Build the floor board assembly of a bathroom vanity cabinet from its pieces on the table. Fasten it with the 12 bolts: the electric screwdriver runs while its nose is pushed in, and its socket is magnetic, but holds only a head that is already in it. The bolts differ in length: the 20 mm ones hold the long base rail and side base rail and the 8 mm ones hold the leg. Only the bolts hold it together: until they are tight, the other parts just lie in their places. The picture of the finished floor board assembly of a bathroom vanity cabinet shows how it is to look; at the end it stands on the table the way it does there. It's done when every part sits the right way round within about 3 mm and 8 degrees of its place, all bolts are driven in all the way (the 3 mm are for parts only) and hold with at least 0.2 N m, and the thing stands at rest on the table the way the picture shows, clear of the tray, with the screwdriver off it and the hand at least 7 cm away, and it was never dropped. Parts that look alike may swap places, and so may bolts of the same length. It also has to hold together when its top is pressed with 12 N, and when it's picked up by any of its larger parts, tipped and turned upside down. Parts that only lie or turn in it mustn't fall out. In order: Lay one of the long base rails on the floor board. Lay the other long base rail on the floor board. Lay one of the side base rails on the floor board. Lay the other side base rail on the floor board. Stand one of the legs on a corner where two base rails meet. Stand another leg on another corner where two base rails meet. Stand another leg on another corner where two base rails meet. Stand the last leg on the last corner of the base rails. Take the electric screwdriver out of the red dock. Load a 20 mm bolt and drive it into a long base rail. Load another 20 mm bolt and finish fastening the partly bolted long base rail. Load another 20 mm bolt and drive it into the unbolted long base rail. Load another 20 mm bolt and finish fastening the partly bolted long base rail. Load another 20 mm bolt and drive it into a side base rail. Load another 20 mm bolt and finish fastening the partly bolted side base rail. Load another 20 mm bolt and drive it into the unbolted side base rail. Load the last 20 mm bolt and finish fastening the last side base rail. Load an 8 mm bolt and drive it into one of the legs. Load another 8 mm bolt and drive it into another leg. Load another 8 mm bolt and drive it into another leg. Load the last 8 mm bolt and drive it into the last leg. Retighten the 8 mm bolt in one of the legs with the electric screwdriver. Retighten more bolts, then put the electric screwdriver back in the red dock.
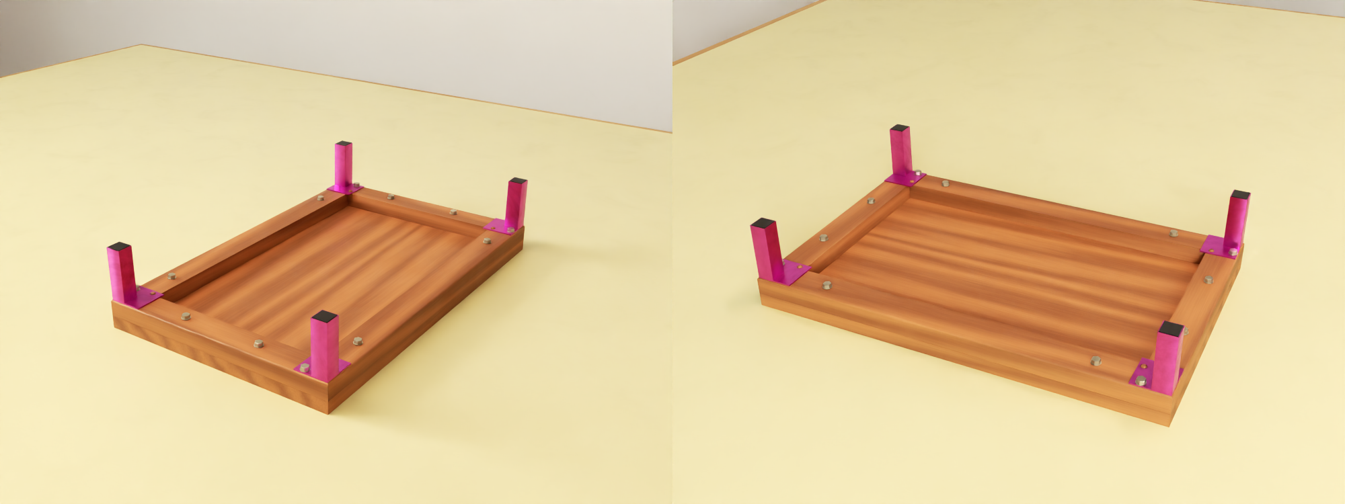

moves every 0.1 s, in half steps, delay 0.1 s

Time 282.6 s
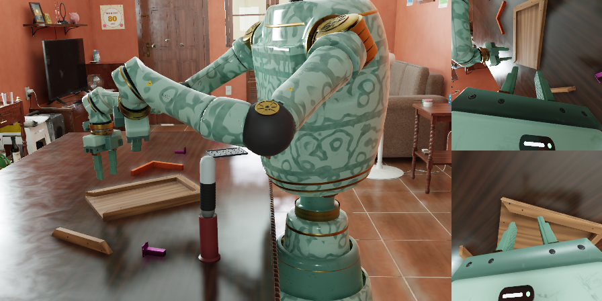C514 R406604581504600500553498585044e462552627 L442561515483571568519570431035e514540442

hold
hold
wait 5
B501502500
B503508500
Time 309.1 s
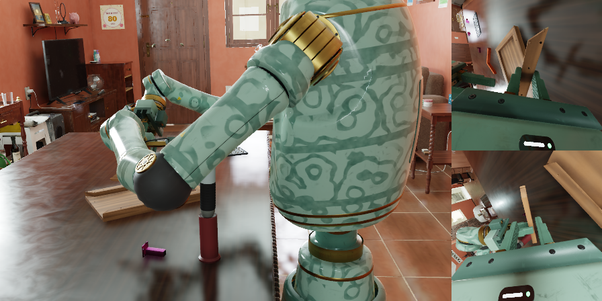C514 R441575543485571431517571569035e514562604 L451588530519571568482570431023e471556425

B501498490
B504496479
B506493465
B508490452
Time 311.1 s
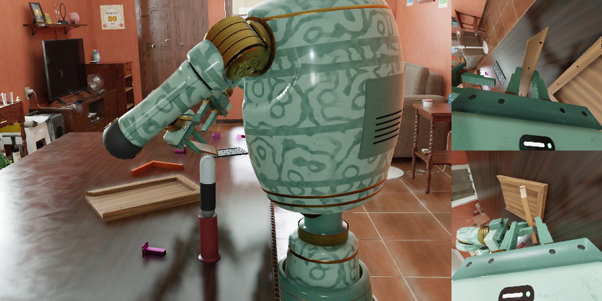C514 R474575618452571448550570550035e569562633 L476588602551571549449570450023e440556502

hold
hold
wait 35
L496500496499500501500
L488504492497502503500
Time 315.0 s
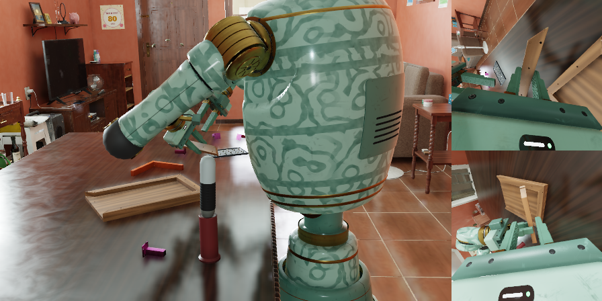C514 R474575618452571448550570550035e569562633 L476588601551571549449570450023e440556502

L474506483494504508500
L463510474492504512500
L448514464488506516500
L435516456485508519500
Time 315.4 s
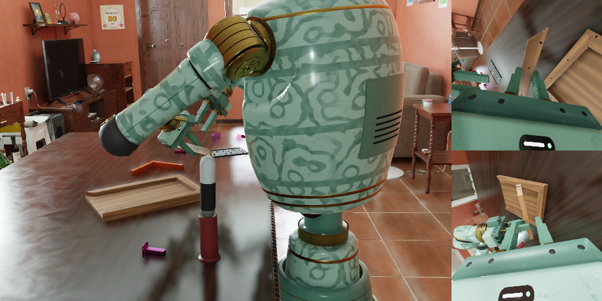C514 R474575618452571448550570550035e569562633 L470590598548576545445565449023e438554500

L429518452484510521500
L427516450482510522500
L430514450482510522500
L430514450483510523500
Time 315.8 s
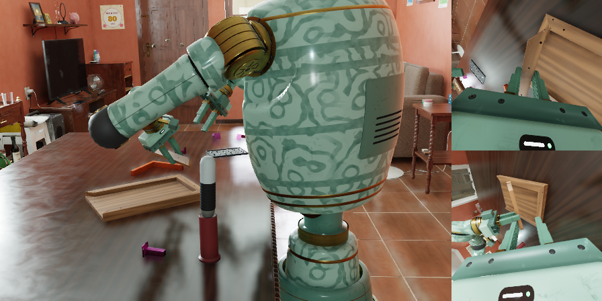C514 R474575618452571448550570550035e569562633 L455593588538587532432550446023e434548496

L429514452483508523500
L424512450482508522500
L426512451482510522500
L424512453482510522500
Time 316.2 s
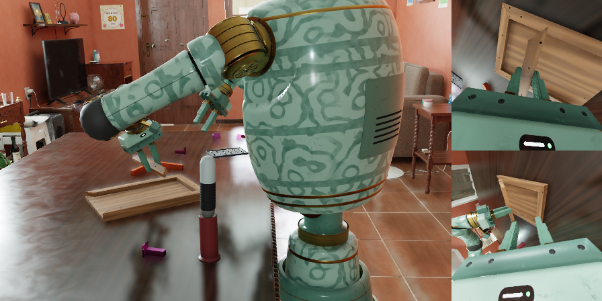C514 R474575618452571448550570550035e569562633 L440596578525595519422531446023e431543493

L423514451483508523500
L427514450485508522500
L435518456485508519500
L445522464486508518500
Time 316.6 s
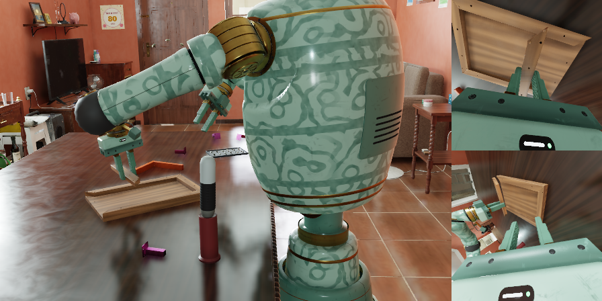C514 R474575618452571448550570550035e569562633 L423600567510599505415511449023e430540491

L460526471491506514500
L474526480494502508500
L488522490497500506500
L496518496
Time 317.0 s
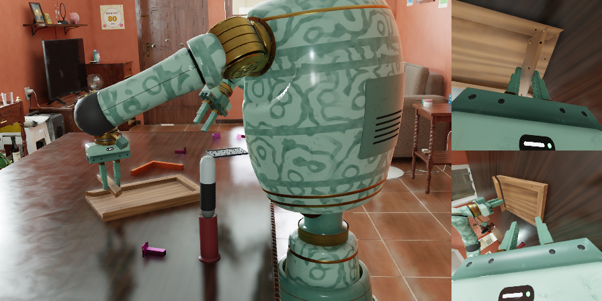C514 R474575618452571448550570550035e569562633 L414605561500600497412499452023e430540490

L500510500
hold
hold
hold
hold
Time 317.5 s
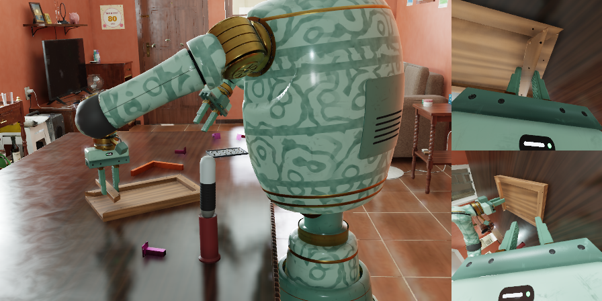C514 R474575618452571448550570550035e569562633 L413608561499600497412498452023e430542490

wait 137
L496500496
L492500491
L484502485
L475504479
L474506478
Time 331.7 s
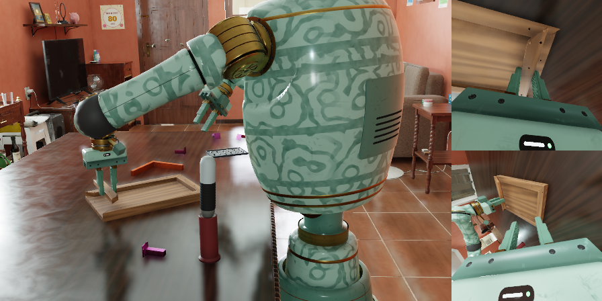C514 R474575618452571448550570550035e569562633 L411608559499600497412498452023e430541489

L480508481500498500500
L485508487
L493506495
L499504499
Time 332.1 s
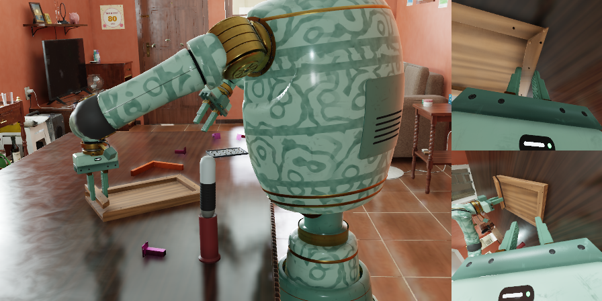C514 R474575618452571448550570550035e569562633 L406610555499600497413498451023e430541487

hold
hold
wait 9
L500500500
L500502500
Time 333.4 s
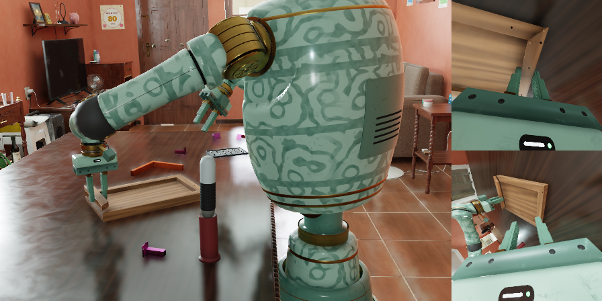C514 R474575618452571448550570550035e569562633 L406611555499600497413498451023e431542487

L500506500
L500508500
L501508501
L501508501
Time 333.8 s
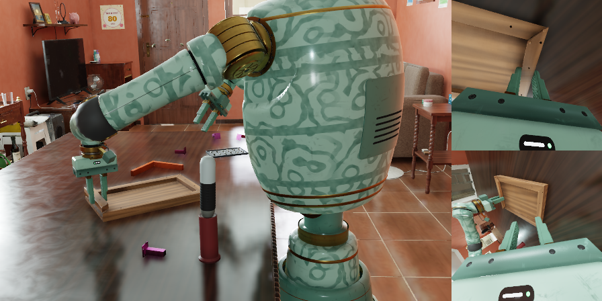C514 R474575618452571448550570550035e569562633 L406612555499600497413498451023e431542488

L501508499
L501510499
L501510499
L501506499
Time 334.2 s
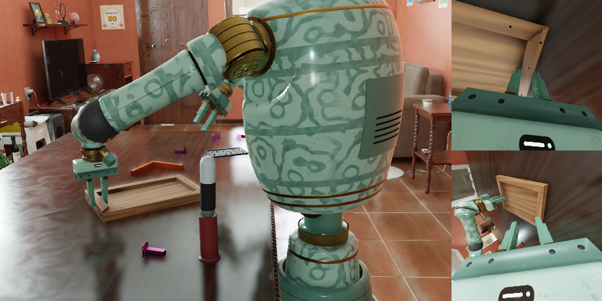C514 R474575618452571448550570550035e569562633 L406615555499600497413498451023e431543488

L501504499
L500506500
L501506501
L500506500
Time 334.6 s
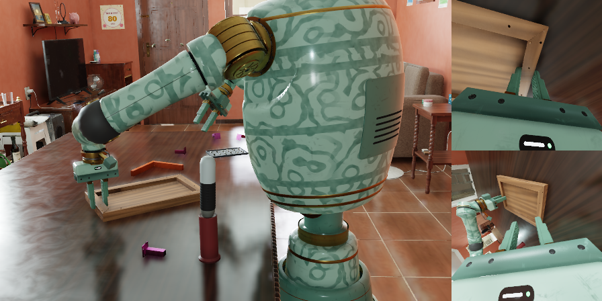C514 R474575618452571448550570550035e569562633 L406616555499600497413498451023e432544489

L501508499
L501510499
L500500500
hold
hold
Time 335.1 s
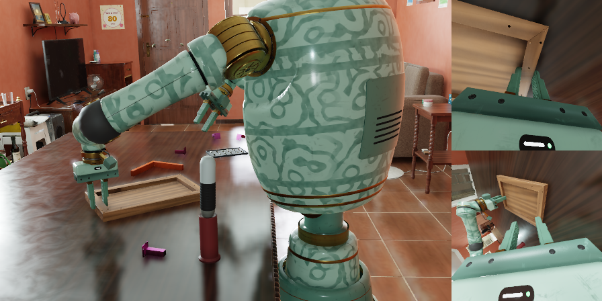C514 R474575618452571448550570550035e569562633 L406616555499600497413498451023e432544489

hold
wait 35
L501500499500500500515
L503500500500500500513
hold
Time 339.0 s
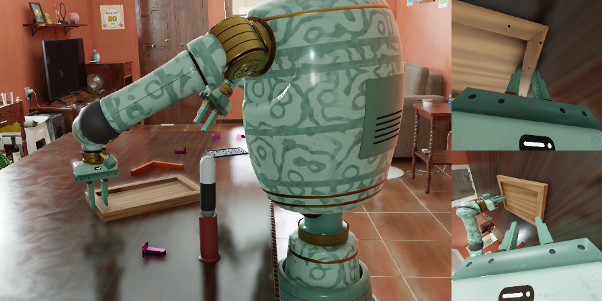C514 R474575618452571448550570550035e569562633 L406616555499600497413498452031e432544489

hold
L500498500
L499494499
L499486499500500500504
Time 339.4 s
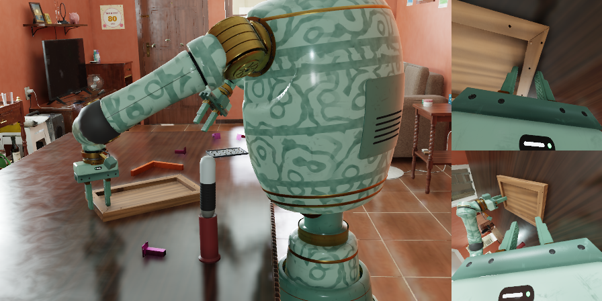C514 R474575618452571448550570550035e569562633 L406616555499600497413498452036e432544489

L500472500
L501460499500500500510
L501450499
L501448499
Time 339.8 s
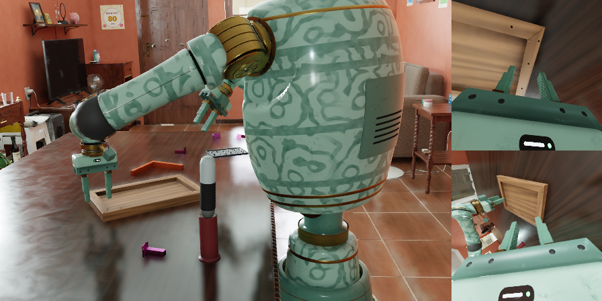C514 R474575618452571448550570550035e569562633 L406609555499600497413498451048e431542487

L501456499
L501472499
L500486500
L500496500500500500505
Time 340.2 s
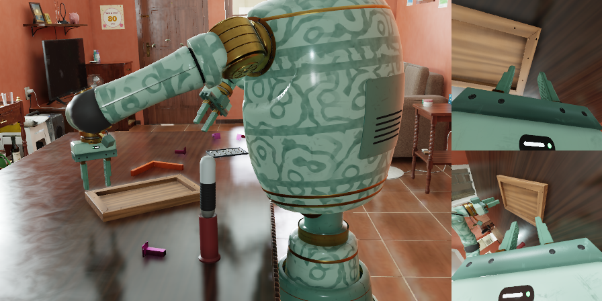C514 R474575618452571448550570550035e569562633 L406601555499600497413498451048e429538486

hold
hold
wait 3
L500498500500500500503
hold
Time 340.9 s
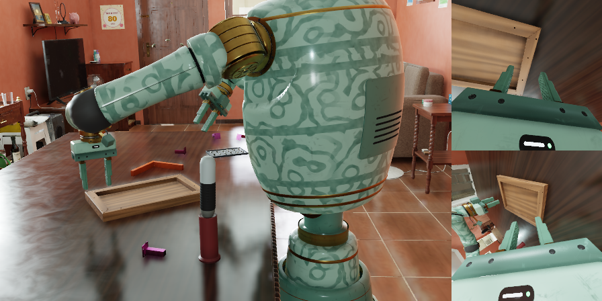C514 R474575618452571448550570550035e569562633 L406601555499600497413498451053e429538486

L501498499500500500494
hold
hold
hold
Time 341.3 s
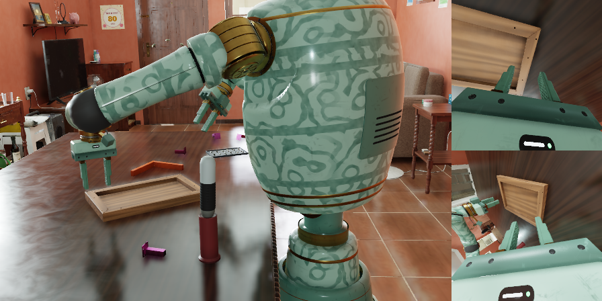C514 R474575618452571448550570550035e569562633 L406601555499600497413498451050e429538486

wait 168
R503500500499502499500 L500500500500498500500
R508500503495504494500 L499498496500494500500
R520502507488510490500 L501496489499486501500
R532504514481516482500 L499494482500472503500
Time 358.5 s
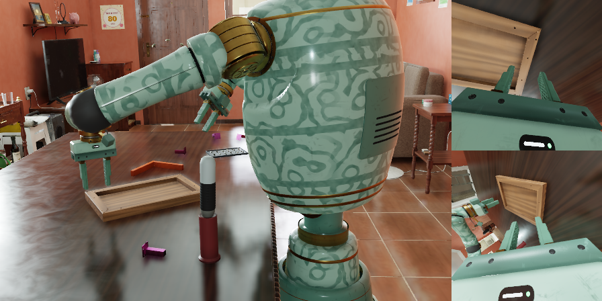C514 R475575618453571447553570547035e569562634 L406601554499600497414498448050e429538486

R544506522474522475500 L500492476500462503500
R554508526469528469500 L499490469498454504500
R561512525465532464500 L499490466500448506500
R563512527464532460500 L499488463501444507500
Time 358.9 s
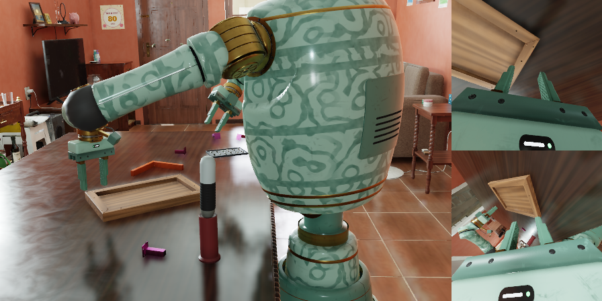C514 R485577623457568441574564521035e577560638 L405599548497600496434495425050e429536481

R561514528467532457500 L499490463501444507500
R562514530468530456500 L499490463501442507500
R564514528469530455500 L500488465503444506500
R564512528471530453500 L500488462504444507500
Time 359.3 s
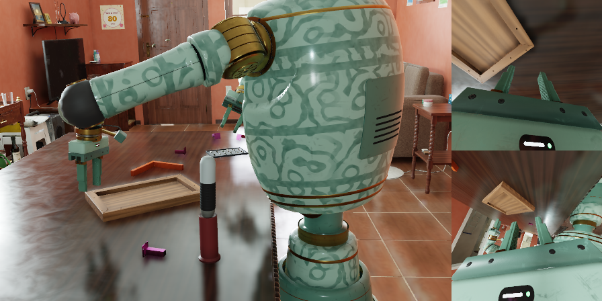C514 R499580630463565434591538487035e588555642 L405597540493600495472493404050e429532473

R564512528474530451504 L500490462505444506500
R564514528475530449500 L499490463507442507500
R562514530478528449500 L499488463507444507500
R562512530481528450500 L499490463508446506500
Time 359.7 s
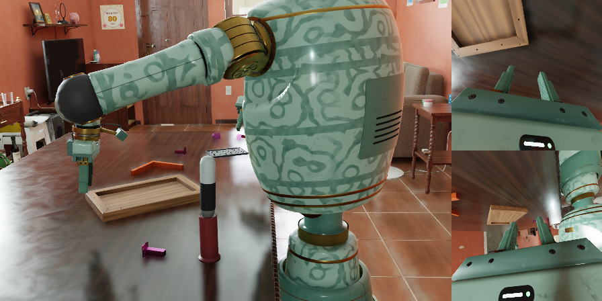C514 R513584636471564429592498461039e596548646 L405595532490599496515498401050e431529465

R564512528482530448500 L499490463510446505500
R561512528487530447500 L502488463510444505500
R562514530488530446503 L502486463511444506500
R564514531490530447500 L500488465511446506500
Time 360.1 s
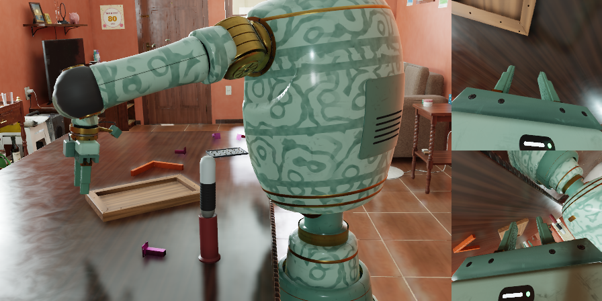C514 R526587643480565426572459445040e601541648 L405592523486599498554506416050e433525457

R565516533492530447495 L500488465513444505500
R564518531495532445500 L500488465514444503500
R562516530498532445500 L497488464514446503500
R564514531501532448500 L499488463515446502500
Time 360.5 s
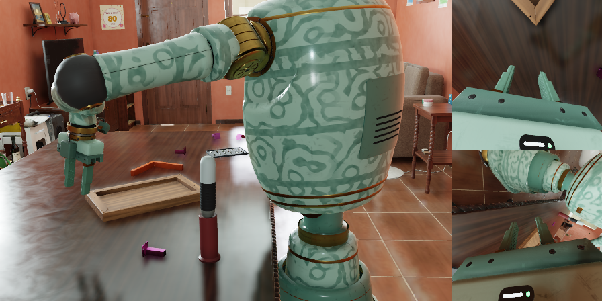C514 R540591650489566426535433434037e604536650 L405590515482598502583516447050e437520450

R564514531502534449500 L499490463517446501500
R562514530505534449500 L500490465516446499500
R564514528507534448500 L500488465516446499500
R562514530508536449500 L502488466516446499500
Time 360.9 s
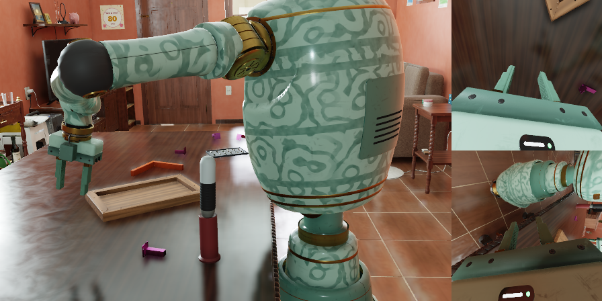C514 R555594656498571429489429430037e607532650 L405588507480598505597520488050e441513442

R564512531512538451500 L500488465517446498500
R564514534513538452500 L500488465519446497500
R562514535515538454504 L500488465519448497500
R561514534516540455500 L500488465517446495500
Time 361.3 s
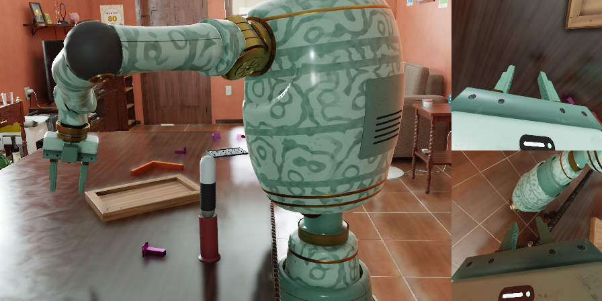C514 R569597663505575434445447435037e611528650 L405585499478597510594518530050e446506437

R559514532519542458500 L500490465516446494500e526478479
R562516532520542460497 L500490465517448492500
R561516531519542461500 L500488467517450492500
R554512529518538467500 L498488472514458495500
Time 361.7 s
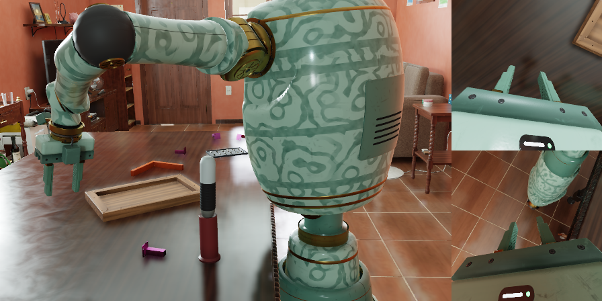C514 R582600671511581442415478453038e614527650 L406583492478597514574507567050e452501432

R540510523515528475500 L500494479512468495500
R528506515509520483500 L501496486507478496500
R514504509506512492500 L500498494503488497500
R507502505504504496500 L500498497501494499500
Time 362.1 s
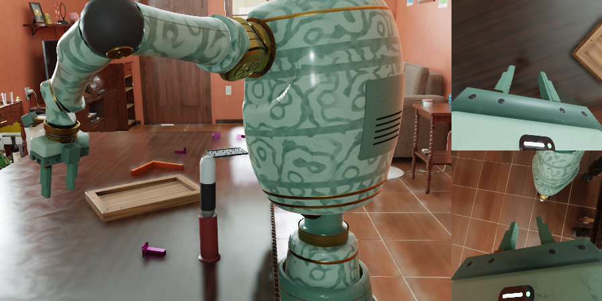C514 R590602675513584447405497470038e616526649 L406582488478596516558500582050e456497430

hold
hold
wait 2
B500499503
B501495510
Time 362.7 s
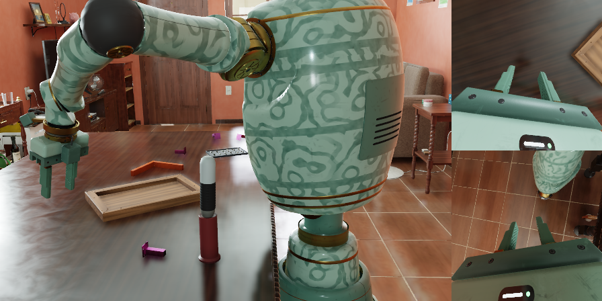C514 R590602675514584448404498471038e617525649 L406582488478596516556499583050e456497430

B502490519
B503486528
B504482536
B505478545
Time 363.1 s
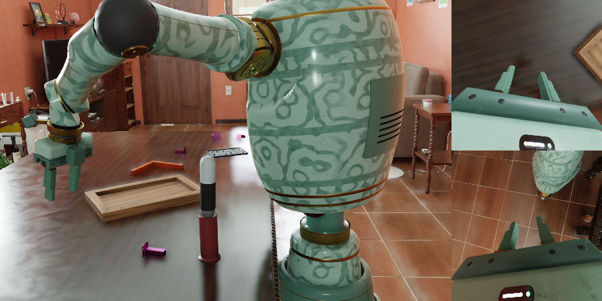C514 R584602680517584449406498466038e612525655 L410582483477596515552499585050e463497428

B505474553
B506471560
B508468565
B509465570
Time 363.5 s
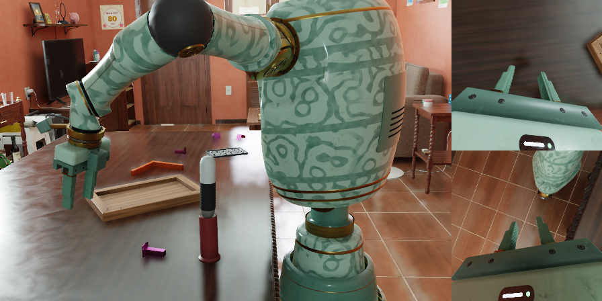C514 R565602692524584452413498452038e597525672 L424582471475596511538499592050e485497424

B509463575
B509462578
B509460581
B510460581
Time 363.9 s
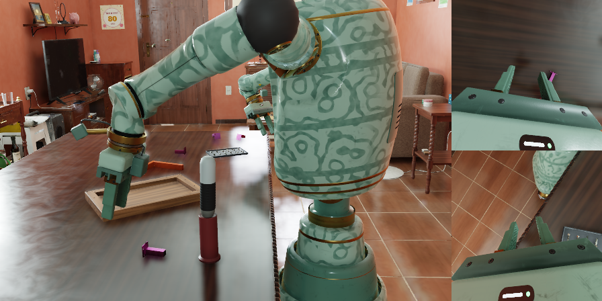C514 R535602705534584459426498433038e570525692 L446582457473596505516499599050e517497425

B510460581
B510460581
B510462578
B509464574
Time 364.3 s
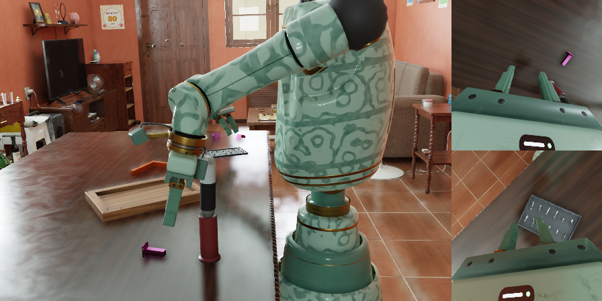C514 R499602710544584469444498417038e537525706 L474582448473596499492499600050e550497435

B508466570
B507467566
B506471559
B506474554
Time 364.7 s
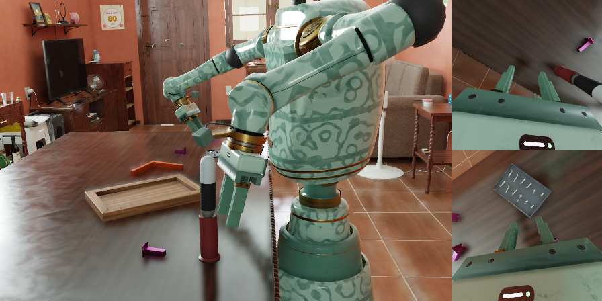C514 R468602707549584479463498407038e505525711 L500582446474596493471499596050e577497449

B505477546
B504481537
B503486528
B502490520
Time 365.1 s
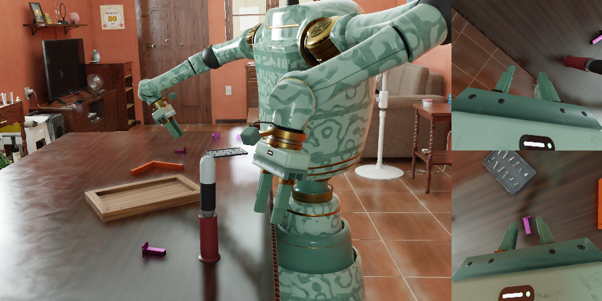C514 R448603702552584486477498403038e484525711 L516582448475596489457499590050e592497462

B501495510
hold
hold
hold
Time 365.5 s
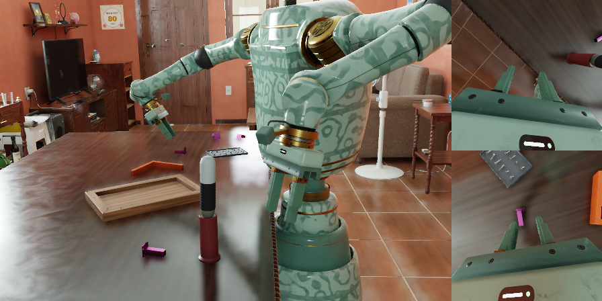C514 R443603700552584488481498402038e479525711 L521582449476596488454499589050e596497466

hold
hold
hold
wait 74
R501502501500500500503
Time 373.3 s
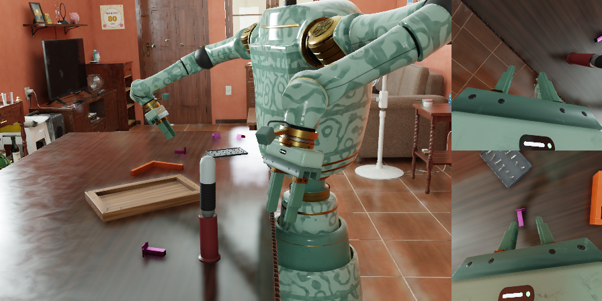C514 R443602700552584488481498402038e479525711 L521582449476596488454499589050e596497465

R505510506
R511522512500502500491
R518538519500504500500
R519548521500504500489
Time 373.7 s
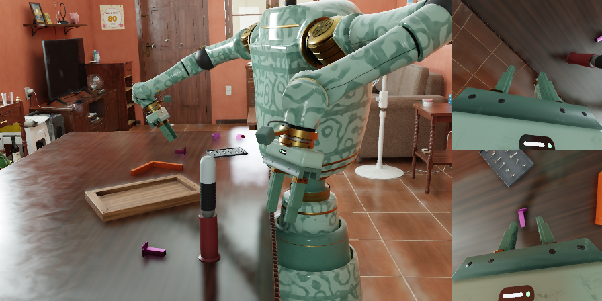C514 R445606702552584487479498402030e479526711 L521582449476596488454499589050e596497465

R513548515500504500500
R505542509
R503530503
R501518501
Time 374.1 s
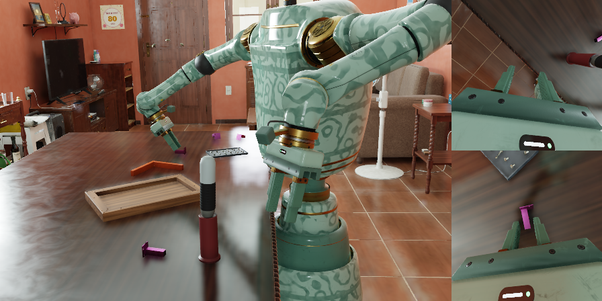C514 R447616704552584486477498403029e479531709 L521582449476596488454499589050e596497465

R500508500
hold
hold
R500498500500500500471
hold
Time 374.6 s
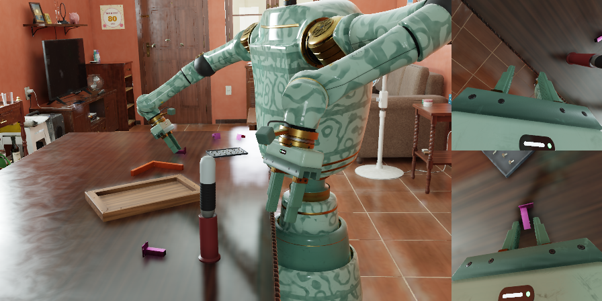C514 R447618704552584486477498403029e478532708 L521582449476596488454499589050e596497465

hold
hold
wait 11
R500496500
R500490500
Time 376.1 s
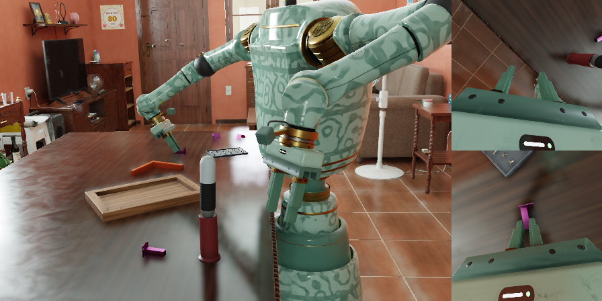C514 R447618704552584486477498403012e478532708 L521582449476596488454499589050e596497465

R500478500
R500466497500500503500
R496460487500498506500
R490460471497496508500
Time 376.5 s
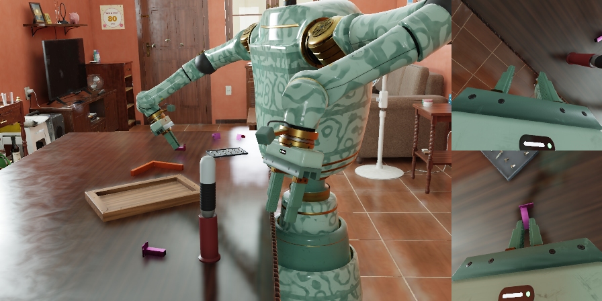C514 R447613704551585486477498403012e480529710 L521582449476596488454499589050e596497465

R479466454497494514500
R470476435496492522500
R465484421496490528500
R463488415494490532500
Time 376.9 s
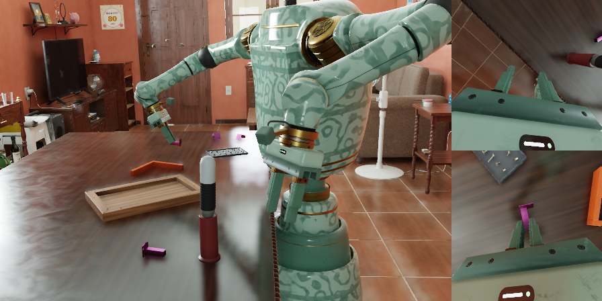C514 R442606694542590487482494402012e482525713 L521582449476596488454499589050e596497465

R460490409493490534500
R459492408493488534500
R457494409493488534500
R457492412494488535500
